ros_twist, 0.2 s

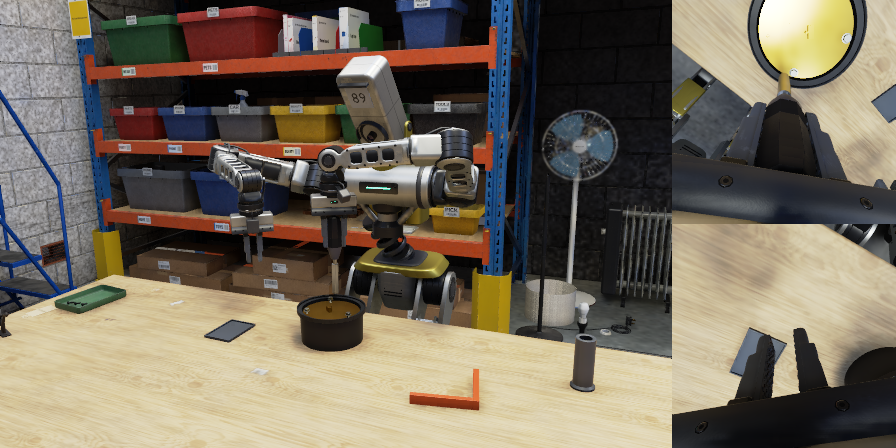R 369 -262 163, -1 1 -100, -61 79 1, 19. L 371 -18 229, -1 -1 -100, 50 -86 0, 34. Base. Camera 1634 596 602, -88 -42 -23, -43 90 -3

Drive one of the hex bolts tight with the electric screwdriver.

right_twist: {linear: {x: 0.000, y: 0.000, z: 0.000}, angular: {x: 0.00, y: 0.00, z: 0.00}}
right_gripper: {position: 0.019}
left_twist: {linear: {x: 0.017, y: -0.011, z: -0.008}, angular: {x: 0.03, y: -0.02, z: 0.00}}
left_gripper: {position: 0.024}
cmd_vel: {linear: {x: 0.000, y: 0.000}, angular: {z: 0.00}}
